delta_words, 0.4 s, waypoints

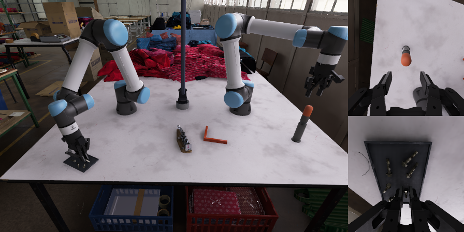R -466 655 698, 19 98 -9, 44 0 90, 11. L 692 392 851, 0 100 0, -97 0 -23, 60. Camera 686, -1 52 85, 100 1 0

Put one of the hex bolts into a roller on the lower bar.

R up 6 close 2
